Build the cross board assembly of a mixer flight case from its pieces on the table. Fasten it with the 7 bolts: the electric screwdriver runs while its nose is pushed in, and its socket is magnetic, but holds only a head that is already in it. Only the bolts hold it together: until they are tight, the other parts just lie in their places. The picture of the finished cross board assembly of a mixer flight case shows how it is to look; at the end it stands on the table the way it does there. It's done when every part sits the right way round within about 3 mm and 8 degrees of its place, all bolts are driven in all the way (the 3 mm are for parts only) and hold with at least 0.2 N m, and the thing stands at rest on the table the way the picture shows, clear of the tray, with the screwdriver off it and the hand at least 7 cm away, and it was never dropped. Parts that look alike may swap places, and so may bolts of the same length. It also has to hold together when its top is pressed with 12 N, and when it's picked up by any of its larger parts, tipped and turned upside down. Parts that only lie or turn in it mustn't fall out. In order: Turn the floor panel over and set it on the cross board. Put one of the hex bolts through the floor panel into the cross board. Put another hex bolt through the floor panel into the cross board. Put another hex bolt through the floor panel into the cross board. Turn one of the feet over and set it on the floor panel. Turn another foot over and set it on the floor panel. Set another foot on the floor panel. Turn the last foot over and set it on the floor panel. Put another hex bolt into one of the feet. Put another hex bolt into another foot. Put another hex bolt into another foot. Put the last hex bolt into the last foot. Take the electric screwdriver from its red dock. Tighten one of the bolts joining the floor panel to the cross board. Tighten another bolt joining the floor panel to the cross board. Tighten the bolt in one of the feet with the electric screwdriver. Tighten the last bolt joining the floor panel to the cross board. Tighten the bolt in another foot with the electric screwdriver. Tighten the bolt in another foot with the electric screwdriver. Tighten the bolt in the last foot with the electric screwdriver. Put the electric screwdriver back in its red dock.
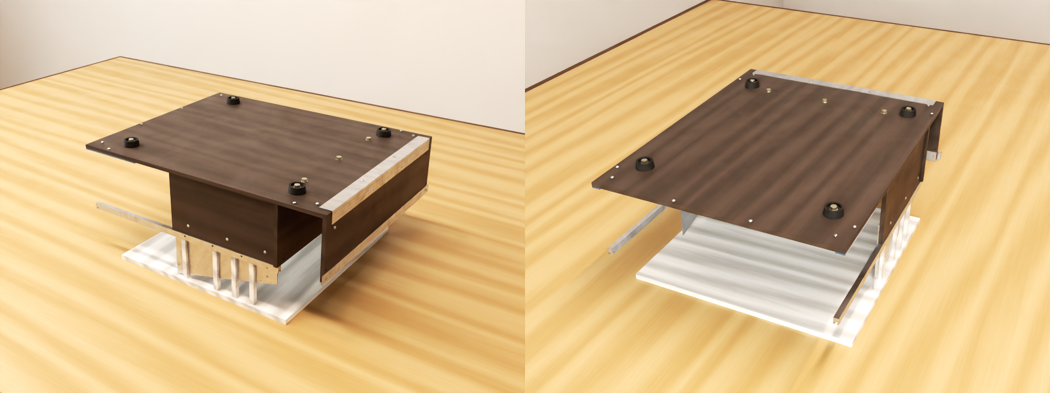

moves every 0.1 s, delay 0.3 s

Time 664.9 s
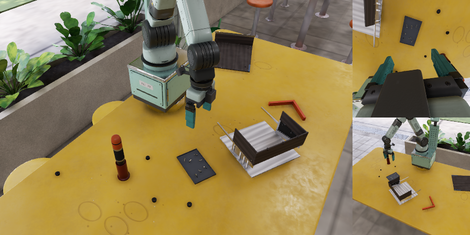C543 R518660419500600500443500418094e496550479

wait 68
R502500502500499500500
R506501504500496500500
R515503510500492500500
R525505518500489500460
R534507526500488500460
R540509532500487500460
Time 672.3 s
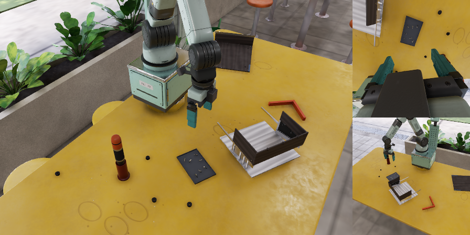C543 R520660420500600500446500416094e497550479

R542510535500487500460
R543510536500487500460
R541510536500488500460
R540510537500489500460
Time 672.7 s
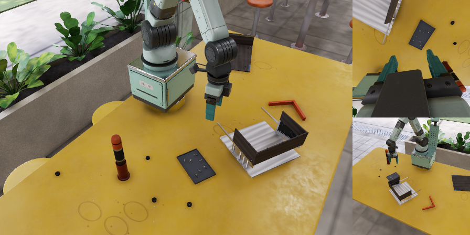C543 R534664431500600500462500407066e501550481

R539511538500489500470
R539511540500489499500
R536511541501489499500
R534512542501489500500
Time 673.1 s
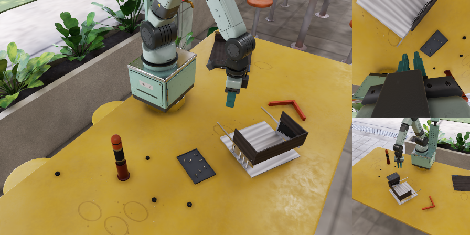C543 R551668446500600500478500402008e508551485

R533513543500488500500
R532512545500488500500
R530512546500488500500
R528513547500488499500
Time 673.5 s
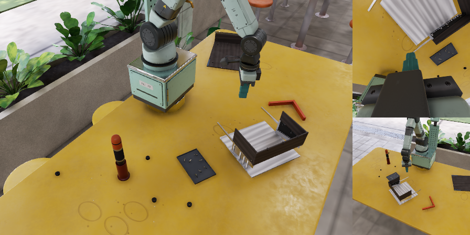C543 R566673464500600500494500400000e516553488

R524514547500489499500
R522514549500488500500
R519514550500487500500
R516514550501487500500
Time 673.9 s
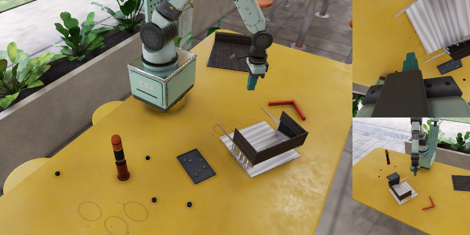C543 R578678483500600500511500401000e526556493

R512514552501488500500
R509515553500488499500
R506515554500487499500
R502516553500487500500
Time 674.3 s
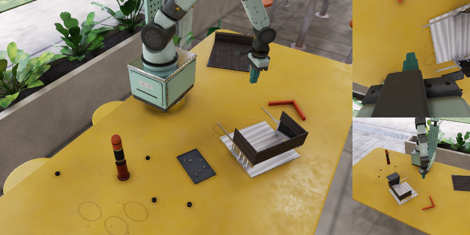C543 R585684504500600500529500404000e535560500

R499515552500487500500
R495516553500487500500
R491516554501487500500
R488515551501488500500
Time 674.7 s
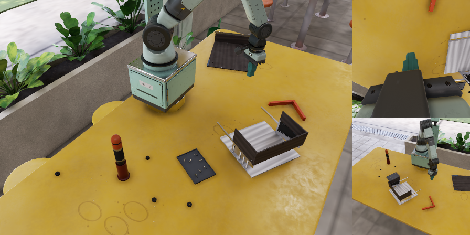C543 R587690526500600500546500411000e542564511

R485515551500488500500
R483515551500488500500
R480515549500488500500
R477515550500487500500
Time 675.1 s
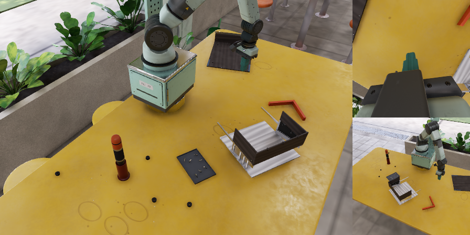C543 R583696545500600500560500420000e546568524

R475514546500488500500
R473514546501489500500
R471515546501489500500
R470515544500488500500
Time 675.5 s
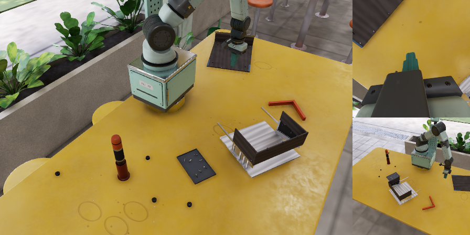C543 R574703568500600499575500433000e547572539

R469515543500488500500
R467515542500488500500
R466516540500487500500
R465517540501486500500
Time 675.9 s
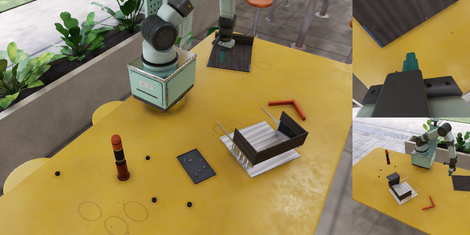C543 R561709587500600500585500447000e543577555

R469518534501487500500
R473519529500487500500
R482520519500490500500
R490521510500494500500
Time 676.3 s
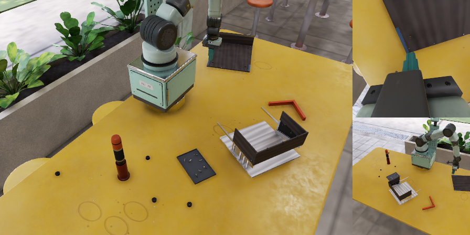C543 R547716603500600500593500464000e537582570

R496518504500497500500
R499512501
R500506500
hold
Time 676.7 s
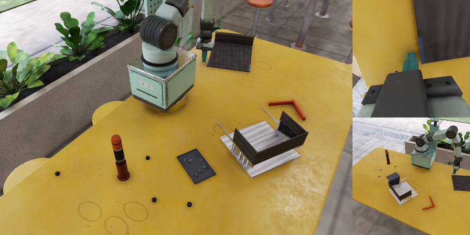C543 R540725610500600499597500475000e533590580

hold
hold
hold
hold
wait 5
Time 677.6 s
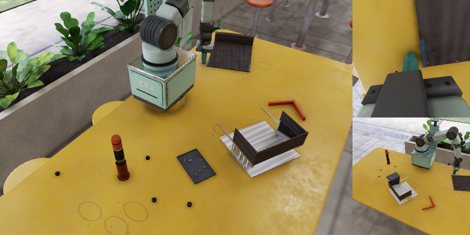C543 R540727610500600500597500476000e533593581

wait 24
R502500500
R504500499
R508500496501498500500
R513500492501496500500
R519500489500495500500
R523500486500493500500
R526500484500491500500
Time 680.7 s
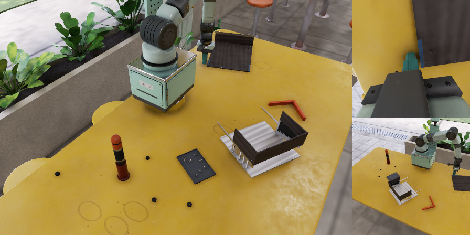C543 R542727610500600500597500477000e534593580

R527500484500490500500
R528500486500489499500
R528500487500490499500
R528500488500490500500
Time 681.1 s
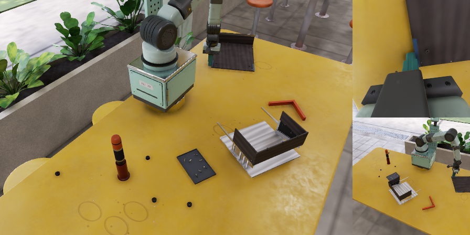C543 R551727605500600500599500486000e542593574

R528500489500490500500
R529500490500490500500
R529500491500490500500
R529500492500490500500
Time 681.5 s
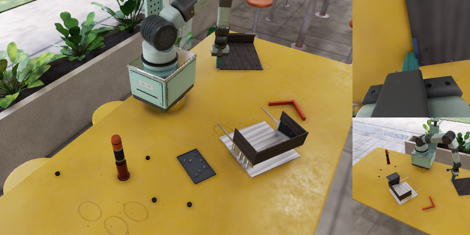C543 R562727599500600500600500501000e550595565

R527500493500490500500
R524500494500492499500
R521500496500493499500
R516500498500495500500
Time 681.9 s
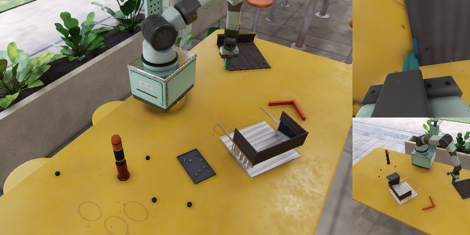C543 R574727595500600500599500516000e557599556

R511500499500497500500
R505501499
R502501500
hold
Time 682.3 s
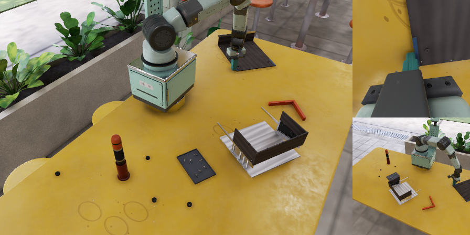C543 R583727594500600500597500526000e561602551

hold
hold
Re496497506
hold
hold
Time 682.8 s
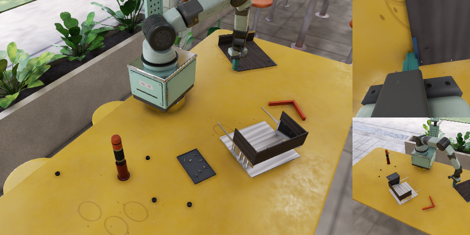C543 R584727593500600500596500527000e562603550

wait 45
R500499500500499500500
R498494500
R497487501500498499500
R497480506499494498500
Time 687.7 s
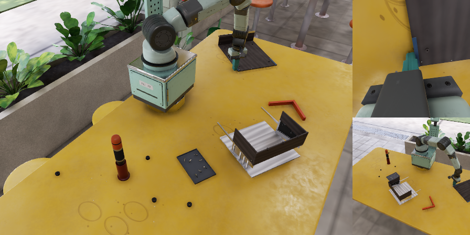C543 R584727593500600500596500527000e561602552

R498478511498490496530
R502481517498486495500
R504487521497483494500
R504491524497482494500
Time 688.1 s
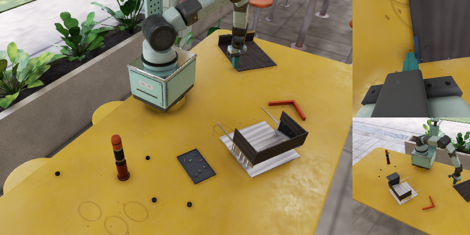C543 R583722594502600500595499531000e559598552

R503493526497481493500
R503494525497481493500
R503495526496481493500
R502495527497482493500
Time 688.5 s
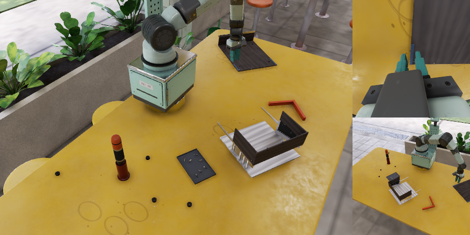C543 R584716602510599497585493552029e555595558

R501494529497482493500
R500492529497482493500
R499492529496482493500
R498491530496482493500
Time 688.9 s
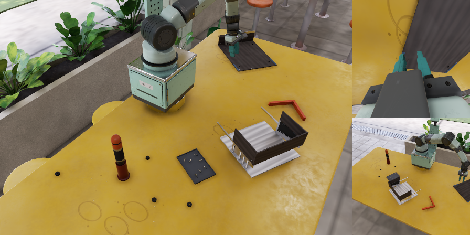C543 R585714613521598497567488573030e550596565

R497491530496482492500
R495490531497482492500
R494490532497482492500
R493489533496483492500
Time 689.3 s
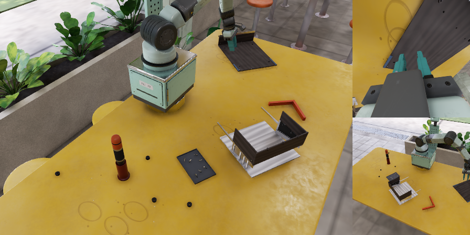C543 R585710625531595498544487589030e545597572

R491489534496482492500
R490489534496483493500
R489489534496483492500
R487490533497483492500
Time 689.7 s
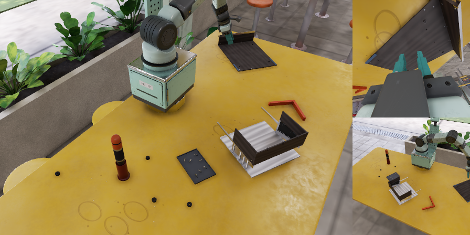C543 R582706639541591503519488598030e539598579

R486492532497484492500
R487496529497485493500
R489500524497488494500
R492502516498492496500
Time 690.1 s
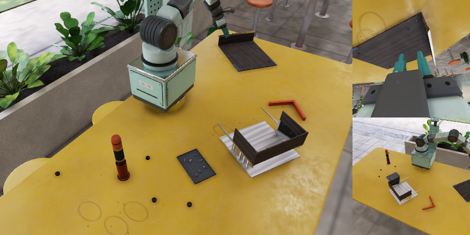C543 R578702651549587508496493600030e533600586

R495502510500495497500
hold
R499501501
hold
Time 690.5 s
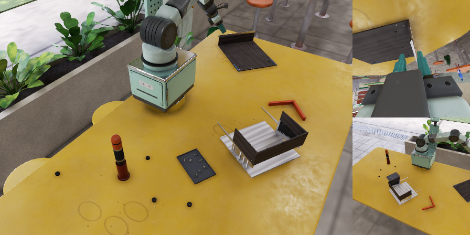C543 R573701663555582515475499597030e527603590

hold
Re494499503
hold
hold
hold
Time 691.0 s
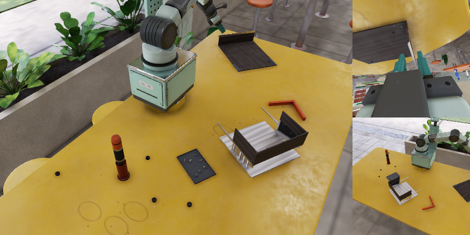C543 R572701664555582516473499596030e527603591

hold
hold
hold
hold
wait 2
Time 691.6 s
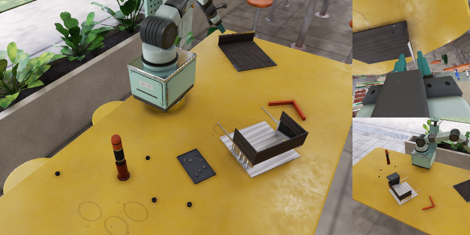C543 R572701664555582516473499596030e525603592

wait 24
R503504500
R507510502499500500500
R512518503
R517524505
R519527505
R517526505
R514522504
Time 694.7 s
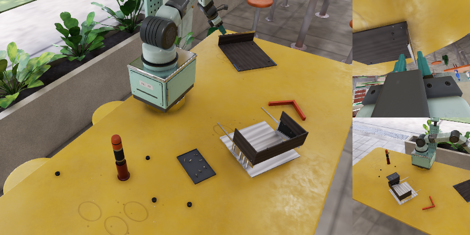C543 R575705665555582516473499596030e527607593

R513519503
R510515503
R507510503501500500470
R504506502
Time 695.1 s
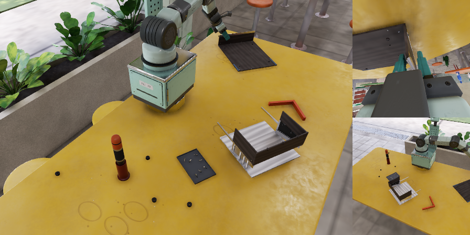C543 R582716666555582515474500596030e529620594

hold
hold
hold
hold
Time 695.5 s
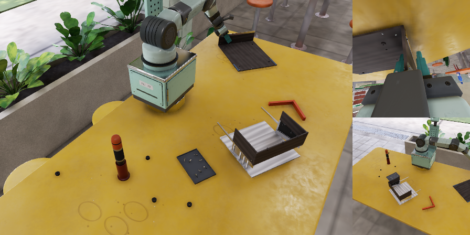C543 R585720667555582516474499596019e530626594

hold
hold
hold
hold
Re495498503
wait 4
